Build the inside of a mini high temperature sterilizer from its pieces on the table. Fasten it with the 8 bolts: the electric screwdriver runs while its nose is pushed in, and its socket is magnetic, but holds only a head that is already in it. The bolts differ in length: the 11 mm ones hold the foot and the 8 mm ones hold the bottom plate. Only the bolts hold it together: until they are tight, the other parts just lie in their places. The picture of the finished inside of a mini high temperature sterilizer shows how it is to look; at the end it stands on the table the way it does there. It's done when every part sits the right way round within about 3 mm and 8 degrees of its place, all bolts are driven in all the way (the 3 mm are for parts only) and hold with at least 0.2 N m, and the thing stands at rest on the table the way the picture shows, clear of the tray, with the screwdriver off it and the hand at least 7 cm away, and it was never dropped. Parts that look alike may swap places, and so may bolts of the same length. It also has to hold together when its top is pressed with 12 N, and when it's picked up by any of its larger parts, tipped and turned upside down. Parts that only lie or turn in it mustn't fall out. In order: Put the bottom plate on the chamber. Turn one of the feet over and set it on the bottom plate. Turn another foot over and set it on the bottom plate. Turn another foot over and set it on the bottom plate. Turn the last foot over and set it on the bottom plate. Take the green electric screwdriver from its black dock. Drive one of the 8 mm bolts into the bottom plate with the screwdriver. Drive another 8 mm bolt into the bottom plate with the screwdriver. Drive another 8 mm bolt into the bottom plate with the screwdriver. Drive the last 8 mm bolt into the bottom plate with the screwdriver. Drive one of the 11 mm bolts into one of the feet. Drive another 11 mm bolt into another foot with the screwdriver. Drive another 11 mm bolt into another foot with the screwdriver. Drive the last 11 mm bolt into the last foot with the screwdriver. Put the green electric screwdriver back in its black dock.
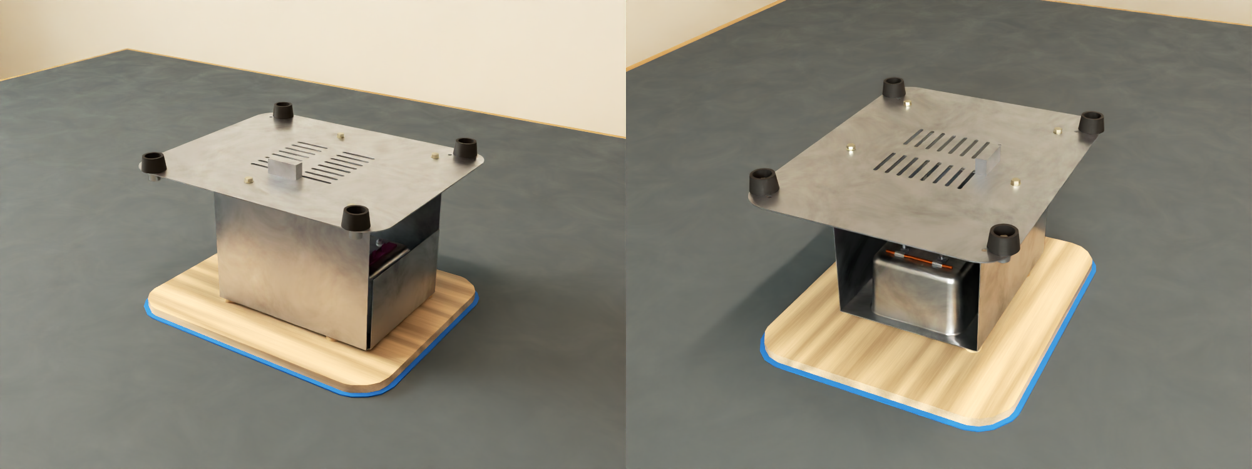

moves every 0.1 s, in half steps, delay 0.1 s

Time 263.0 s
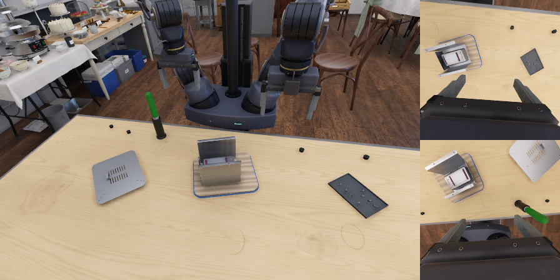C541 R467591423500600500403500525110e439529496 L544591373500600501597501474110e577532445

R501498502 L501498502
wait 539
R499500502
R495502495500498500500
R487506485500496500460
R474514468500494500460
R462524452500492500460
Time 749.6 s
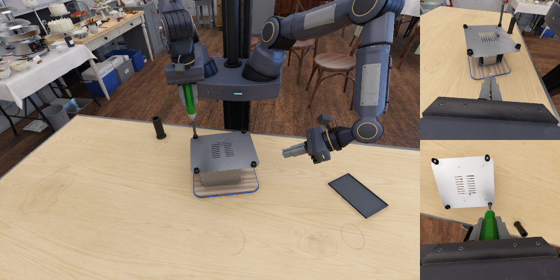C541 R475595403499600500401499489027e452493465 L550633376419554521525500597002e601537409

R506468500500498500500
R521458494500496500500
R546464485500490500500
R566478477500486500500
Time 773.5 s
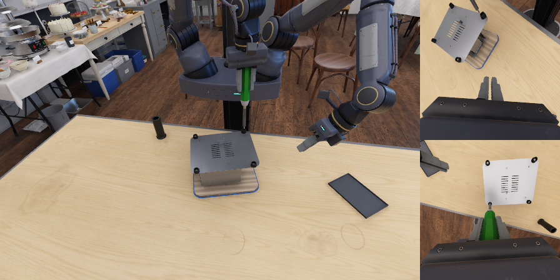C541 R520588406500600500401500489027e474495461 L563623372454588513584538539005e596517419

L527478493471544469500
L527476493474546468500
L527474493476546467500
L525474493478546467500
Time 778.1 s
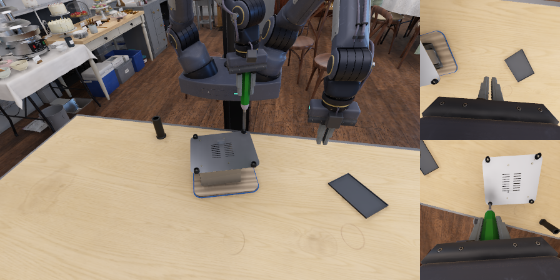C541 R521592407500600500401500489027e476496459 L573615368500600500597500475005e585505427

R499502502
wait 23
R499500502
R497496503
R497494503
hold
R499496502
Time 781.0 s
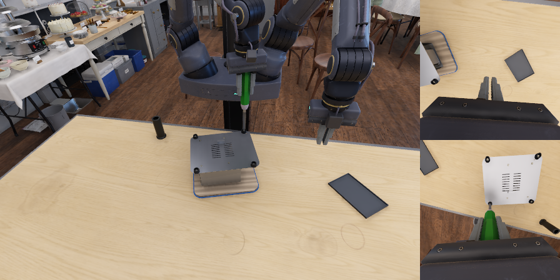C541 R521592407500600500401500489027e475496460 L573615368500600500597500475005e585505427

R499502502
hold
hold
R499498502
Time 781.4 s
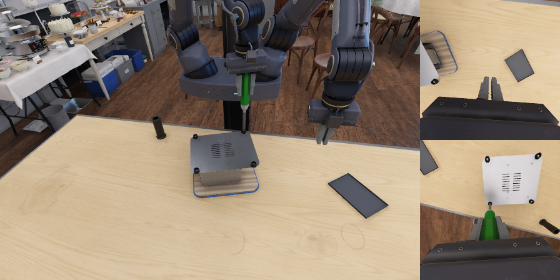C541 R521593407499600500401499489027e476496459 L573615368500600500597500475005e585505427

hold
hold
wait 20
R497500505
R497502505
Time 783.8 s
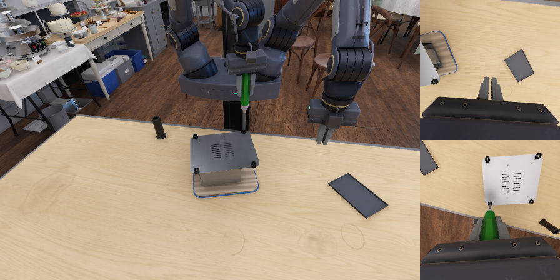C541 R521593407500600500401500489027e476496459 L573615368500600500597500475005e585505427

R499502502
hold
R499500502
R499500502
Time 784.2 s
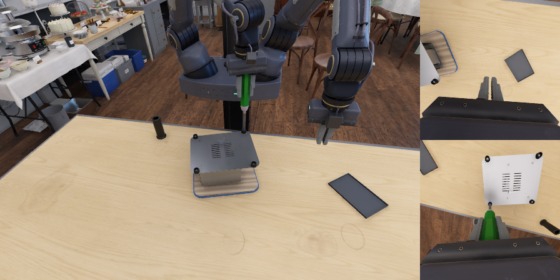C541 R521594407500600500401500489027e476497459 L573615368500600500597500475005e585505427

hold
hold
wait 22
R496498501
hold
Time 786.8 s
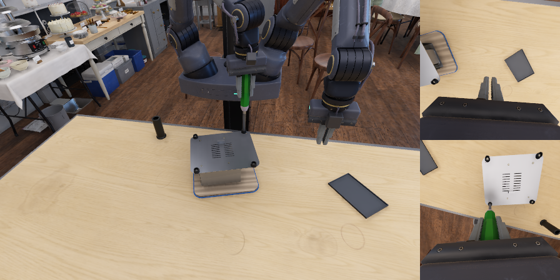C541 R521594407500600500401500489027e476497459 L573615368500600500597500475005e585505427

R498500501
R501500502
R501504504
R499506502
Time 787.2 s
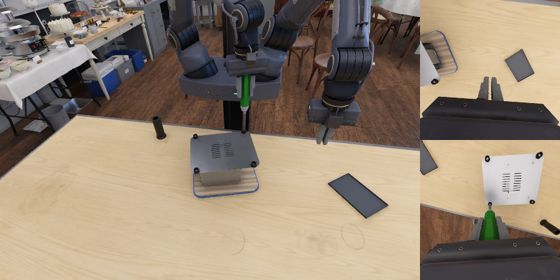C541 R521594407499600500401499489027e476497459 L573615368500600500597500475005e585505426

R499508502
R499508502
R499508502 L499498502
hold
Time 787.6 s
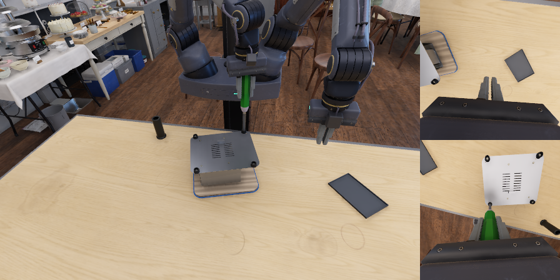C541 R521594407499600500401499489027e476497458 L573615368500600500597500475005e585505426

hold
hold
R499506502
hold
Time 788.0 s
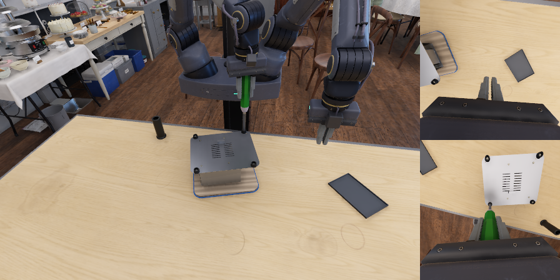C541 R521595407499600500401499489027e476497458 L573615368500600500597500475005e585505426

hold
R499506502
hold
R499508502
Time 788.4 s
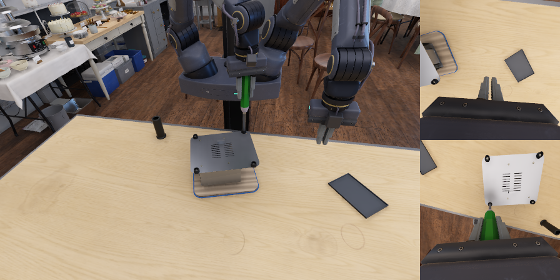C541 R521595407499600500401499489027e476497458 L573615368500600500597500475005e585505426

hold
hold
hold
hold
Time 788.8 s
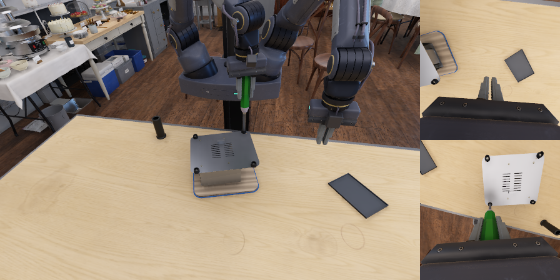C541 R521595407499600500401499489027e476497458 L573615368500600500597500475005e585505426

hold
R499508502
hold
hold
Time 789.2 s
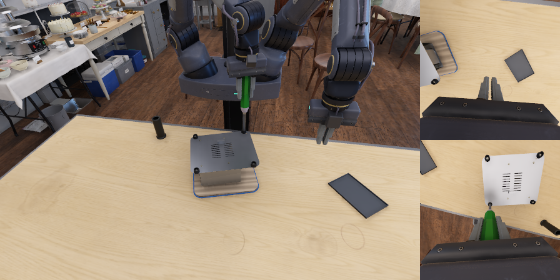C541 R521595407499600500401499489027e476497458 L573615368500600500597500475005e585505426

hold
R499508502
hold
hold
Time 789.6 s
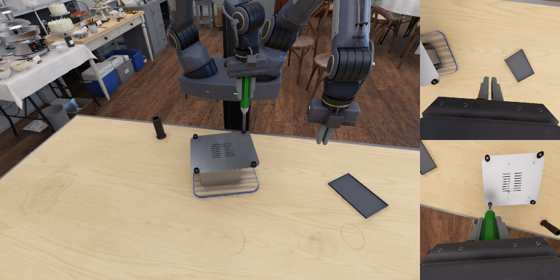C541 R521595407499600500401499489027e477497458 L573614368500600500597500475005e585505426

hold
hold
hold
hold
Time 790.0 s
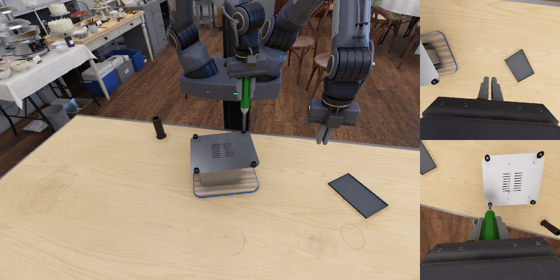C541 R521595407499600500401499489027e477497458 L573615368500600500597500475005e585505426

hold
R499508502
hold
hold
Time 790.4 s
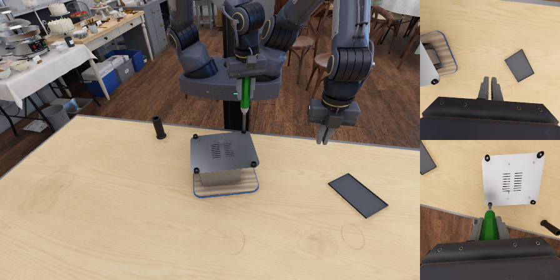C541 R521596407499600500401499489027e477497458 L573614368500600500597500475005e585505426

hold
hold
hold
hold
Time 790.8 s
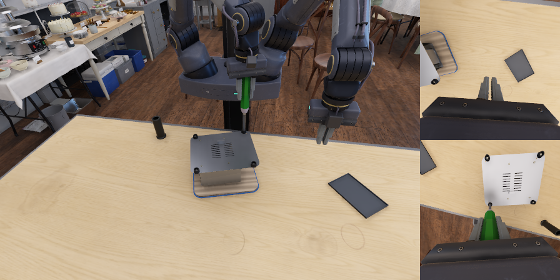C541 R521596407499600500401499489027e477497458 L573614368500600500597500475005e585505426

hold
hold
hold
hold
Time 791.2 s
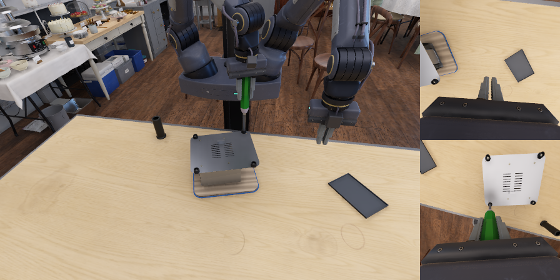C541 R521596407499600500401499489027e477497458 L573614368500600500597500475005e585505426

hold
hold
hold
hold
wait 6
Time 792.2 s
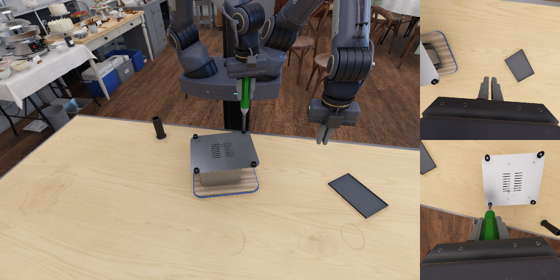C541 R521596407499600500401499489027e477497458 L573614368500600500597500475005e585505426

hold
hold
hold
hold
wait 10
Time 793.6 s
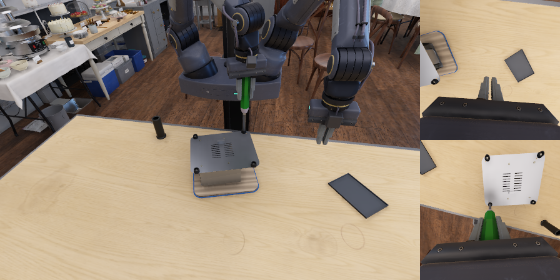C541 R521596407499600500401499489027e477497458 L573614368500600500597500475005e585505426

hold
hold
hold
hold
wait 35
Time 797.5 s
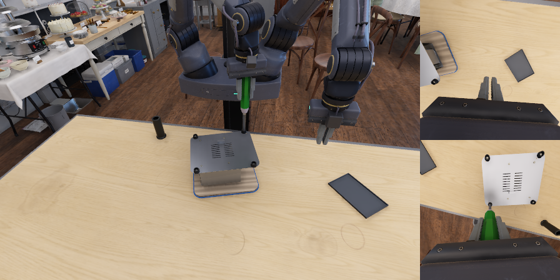C541 R521596407499600500401499489027e477497458 L573614368500600500597500475005e585505426

hold
hold
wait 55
R499504502
R499500502
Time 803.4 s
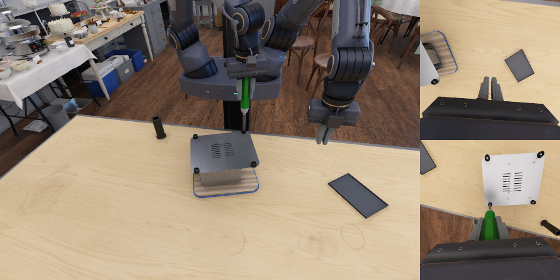C541 R521596407499600500401499489027e477497458 L573614368500600500597500475005e585505426

R499492502
R497482503
R491468507
R482454509
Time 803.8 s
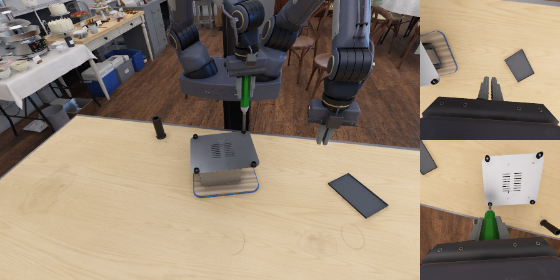C541 R520592407500600500401500489027e475496460 L573615368500600500597501475005e585505427

R460462519
R434476531
R415488538
R408494542
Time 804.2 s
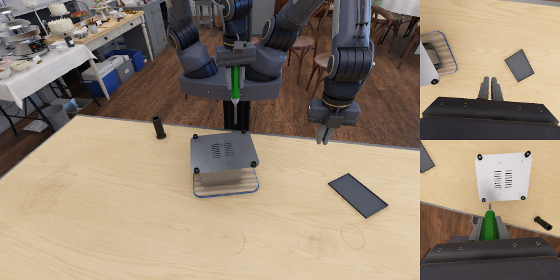C541 R509587412500600499401500489027e466491467 L573614368500600500597501475005e585504427

R404496543
R399496547
R398496545
R400498542
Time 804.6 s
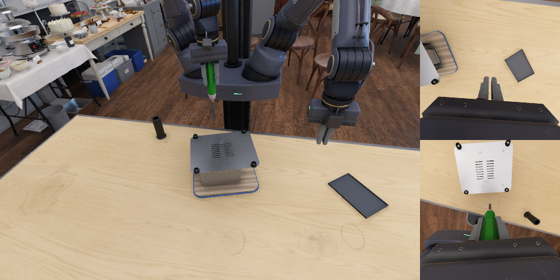C541 R489587421500600499401500489027e453488479 L573614368500600500597501475005e585505427

R398498543
R400498542
R402500542
R400500542
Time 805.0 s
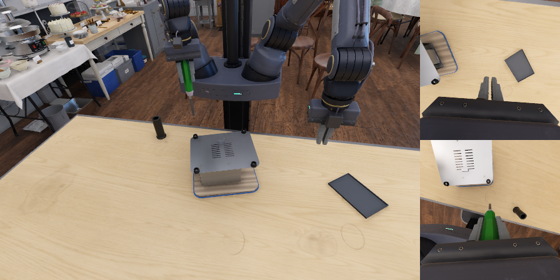C541 R468587429500600500401500489027e442487491 L573614368500600500597501475005e585505427

R398500543
R398500545
R398504545
R402510544
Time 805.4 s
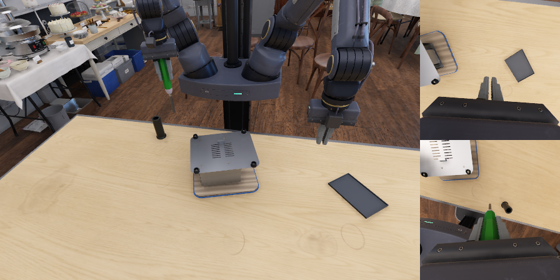C541 R447588438500600500401500489027e437488504 L573614368500600500597500475005e585505426

R407520540
R413528539
R435526528
R458518520
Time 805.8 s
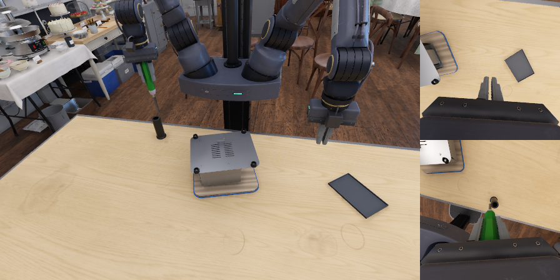C541 R430593445500600500401500489027e436489509 L572614368500600500597500475005e585505426

R480508510
hold
hold
hold
hold
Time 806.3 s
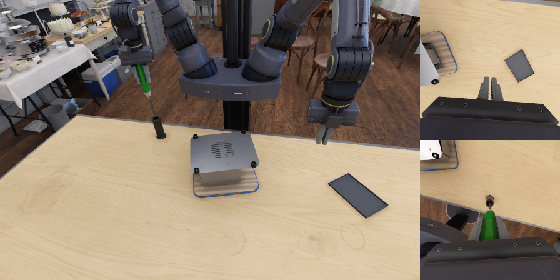C541 R427595446500600500401500489027e436489509 L572614368500600500597500475005e585505426

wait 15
R501504502
R501514504
R499528504
R500538506
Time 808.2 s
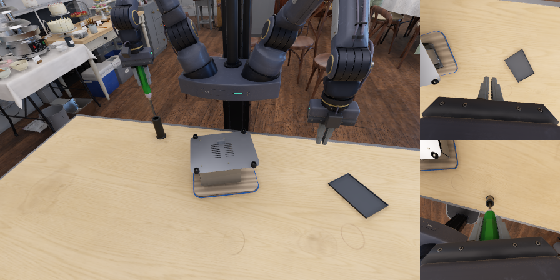C541 R427598446500600500401500489027e436489506 L573614368500600500597500475005e585505426

R500550506
R502558506
R501564504
R501564504
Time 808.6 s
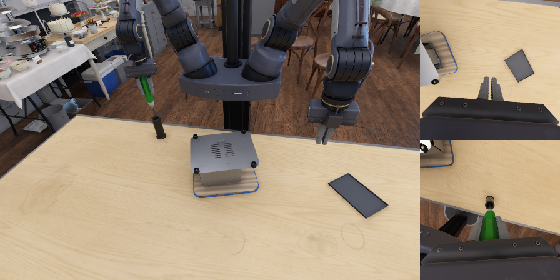C541 R427610447500600500401500489027e435489495 L572614368500600500597500475005e585505426

R501556504
R501542502
R501526502
R501518502
